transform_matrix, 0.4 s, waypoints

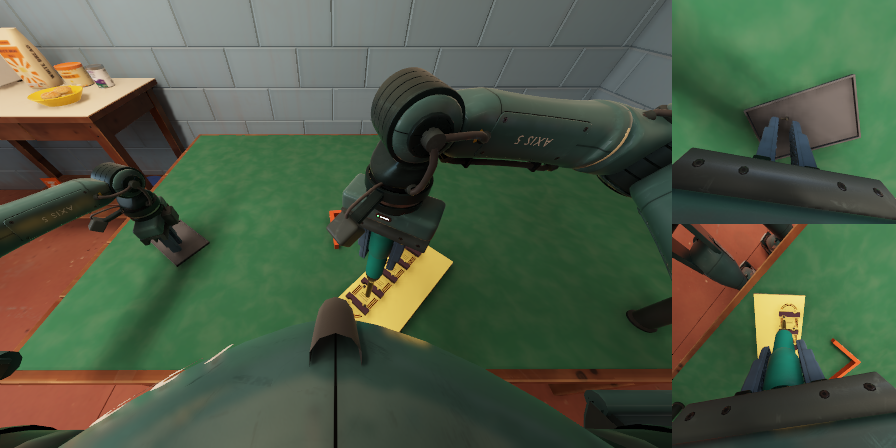R 305 -66 215, 1 0 -100, 50 86 1, 35. L 469 426 26, 0 0 -100, 92 38 0, 17. Base. Head 0 48. Camera 108 0 504, 67 0 -74, 0 -100 0
right matrix: -0.864 0.504 0.010 0.305 0.504 0.864 0.002 -0.066 -0.007 0.007 -1.000 0.215; gripper: 0.035
left matrix: -0.385 0.923 0.002 0.469 0.923 0.385 0.003 0.426 0.002 0.003 -1.000 0.026; gripper: 0.017
base: 0.000 0.000 0.000
head: -0.001 0.836

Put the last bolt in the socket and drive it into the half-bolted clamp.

right matrix: -0.864 0.504 0.010 0.305 0.504 0.864 0.002 -0.066 -0.008 0.007 -1.000 0.216; gripper: 0.001
left matrix: 0.206 0.979 0.003 0.463 0.979 -0.206 0.001 0.426 0.002 0.003 -1.000 0.024
head: -0.004 0.835
